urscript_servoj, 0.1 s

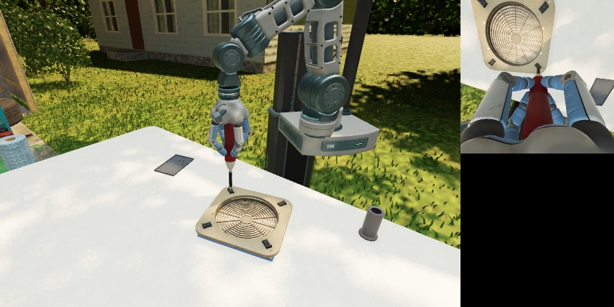R joints 35 49 3 127 0 52 78, 222 -381 187, 0 2 -100, -96 -29 0, 26, tips 0 -20 156, 23 0 156, 0 25 156, -23 0 157. Torso joints 592. Base. Camera 879 -498 523, -87 15 -47, 17 98 0
servoj([0.6154, 0.8608, 0.0522, 2.2119, -0.0004, 0.9000, 1.3669])
rq_move(213)
set_thumb([0.000, -0.020, 0.156])
set_index([0.023, 0.000, 0.156])
set_middle([0.000, 0.025, 0.156])
set_ring([-0.023, 0.000, 0.157])
set_torso([0.592])
set_base([0.000, 0.000, 0.0000])

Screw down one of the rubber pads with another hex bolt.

servoj([0.6145, 0.8591, 0.0548, 2.2087, -0.0001, 0.8999, 1.3689])
rq_move(237)
set_thumb([0.001, 0.001, 0.144])
set_index([-0.014, -0.001, 0.131])
set_middle([0.003, -0.012, 0.131])
set_ring([0.017, -0.001, 0.128])
set_base([0.000, 0.000, -0.0001])
